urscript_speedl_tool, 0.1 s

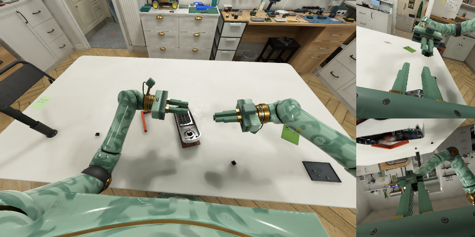R 150 361 254, -97 24 6, -5 3 -100, 10. L 27 357 298, 99 12 -7, -6 -2 -100, 24. Base. Camera 1311, 0 82 57, 100 0 0

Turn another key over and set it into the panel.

speedl(in_tool([-0.035, -0.049, 0.117, 0.00, -0.54, 0.08]), a=5) # right
rq_move(237) # right
speedl(in_tool([0.016, 0.029, 0.049, 0.02, 0.24, 0.06]), a=5) # left
rq_move(198) # left
set_base([0.000, 0.000, 0.00])
